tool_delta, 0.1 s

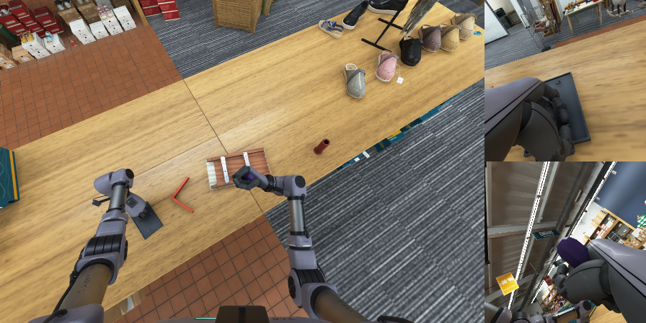R -37 581 136, -83 -18 -52, -39 -48 79, 0, tips 35 64 102, 21 39 66, 5 38 66, -11 34 62, -26 31 59. L -500 885 71, -18 97 -16, -79 -5 61, 0, tips 16 -37 108, 22 -57 109, 5 -44 74, -11 -40 66, -27 -37 59. Base. Head 0 69. Camera 1645, 0 93 36, 100 0 0

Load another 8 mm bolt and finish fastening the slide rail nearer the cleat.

R501500500500499500500t500501499i498507493m503509491r502508492l501509488 L500499502500500500500t499497501i499504500m500500500r500500500l500500500
